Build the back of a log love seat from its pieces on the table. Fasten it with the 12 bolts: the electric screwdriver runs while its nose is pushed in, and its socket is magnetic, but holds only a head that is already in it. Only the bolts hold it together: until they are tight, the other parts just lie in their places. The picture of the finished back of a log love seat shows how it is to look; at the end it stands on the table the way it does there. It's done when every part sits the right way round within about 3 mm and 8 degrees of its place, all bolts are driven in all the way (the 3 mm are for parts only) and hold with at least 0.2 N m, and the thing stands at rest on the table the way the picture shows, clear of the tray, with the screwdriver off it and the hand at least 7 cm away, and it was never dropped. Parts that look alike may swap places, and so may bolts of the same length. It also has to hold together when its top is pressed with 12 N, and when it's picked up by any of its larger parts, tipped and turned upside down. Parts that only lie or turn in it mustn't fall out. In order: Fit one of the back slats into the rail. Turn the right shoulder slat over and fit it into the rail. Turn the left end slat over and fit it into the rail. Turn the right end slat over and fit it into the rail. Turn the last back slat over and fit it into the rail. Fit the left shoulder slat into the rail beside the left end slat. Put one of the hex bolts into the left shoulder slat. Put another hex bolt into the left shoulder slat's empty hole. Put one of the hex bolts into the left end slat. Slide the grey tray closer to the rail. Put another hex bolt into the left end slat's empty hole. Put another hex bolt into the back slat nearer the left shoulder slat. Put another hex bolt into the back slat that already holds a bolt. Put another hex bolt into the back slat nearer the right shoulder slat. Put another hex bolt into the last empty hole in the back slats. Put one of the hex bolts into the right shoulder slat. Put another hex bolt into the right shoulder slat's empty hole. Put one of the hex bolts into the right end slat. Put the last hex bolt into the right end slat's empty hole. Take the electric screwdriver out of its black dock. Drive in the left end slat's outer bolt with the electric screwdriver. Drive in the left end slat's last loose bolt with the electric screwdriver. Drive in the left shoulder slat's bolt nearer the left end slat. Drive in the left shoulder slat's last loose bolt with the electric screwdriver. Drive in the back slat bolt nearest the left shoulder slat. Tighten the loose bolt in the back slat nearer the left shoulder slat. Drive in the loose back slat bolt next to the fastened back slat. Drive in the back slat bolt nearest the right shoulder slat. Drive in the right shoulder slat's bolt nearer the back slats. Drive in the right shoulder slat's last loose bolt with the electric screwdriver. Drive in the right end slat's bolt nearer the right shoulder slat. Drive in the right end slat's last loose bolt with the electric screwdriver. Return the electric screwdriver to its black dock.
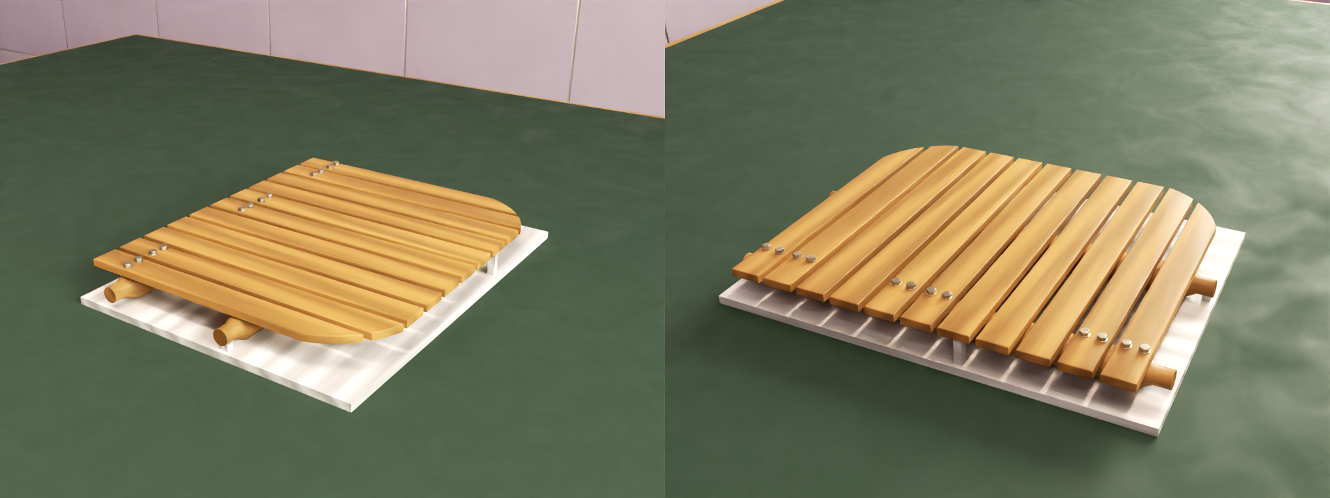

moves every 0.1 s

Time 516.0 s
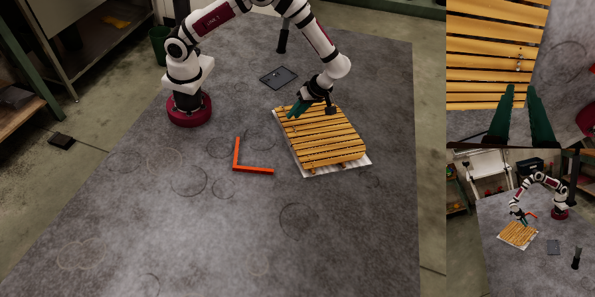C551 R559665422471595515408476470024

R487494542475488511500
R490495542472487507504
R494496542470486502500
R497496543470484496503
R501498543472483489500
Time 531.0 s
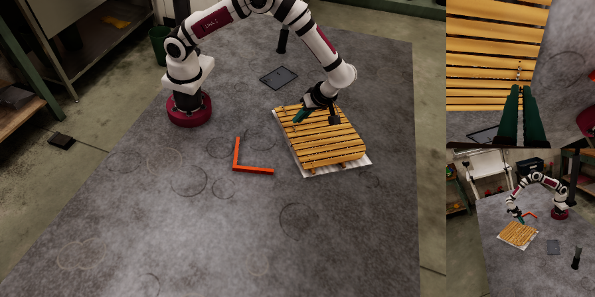C551 R562663411481594529404489474006

R508510474509505489500
R505512483505503492500
R503512491502501496500
R501510497
R499507500
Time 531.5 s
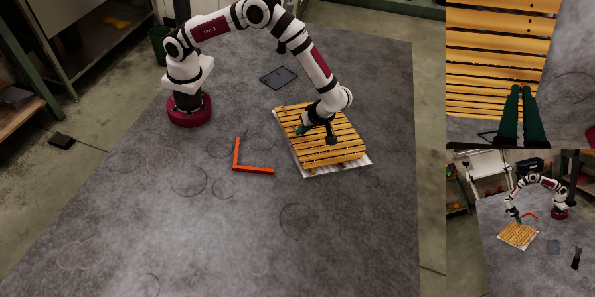C551 R564669404491593537403500478006

hold
R500501500
hold
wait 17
R500501500
R499502501
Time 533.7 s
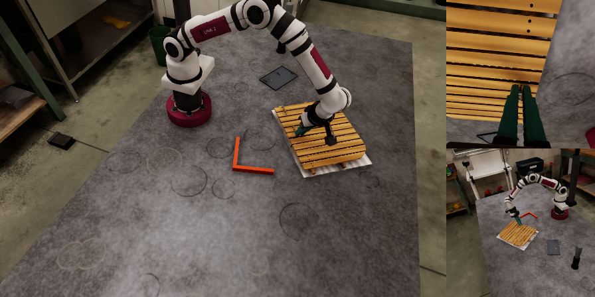C551 R564670404491593536403500477006

R499502501
R500502501
R500502500
R500502500
R500502500
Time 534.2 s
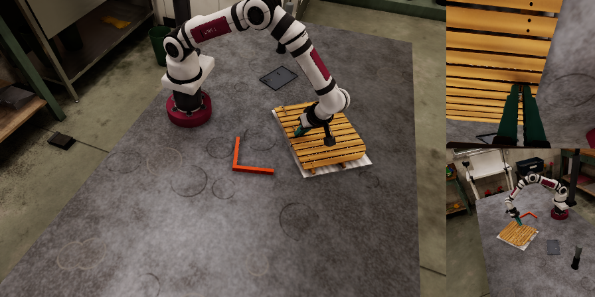C551 R564671404491593536403500477006

R500502500
hold
R499502500
hold
R499502500500500500500
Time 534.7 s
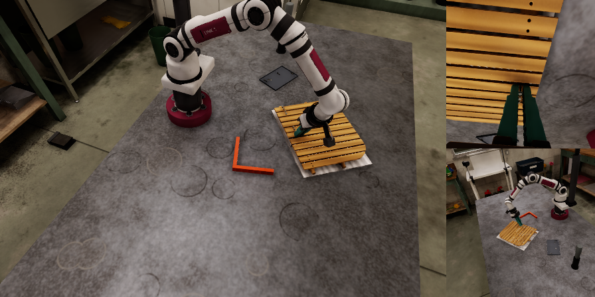C551 R564671404492593537403500478006

hold
hold
hold
hold
hold
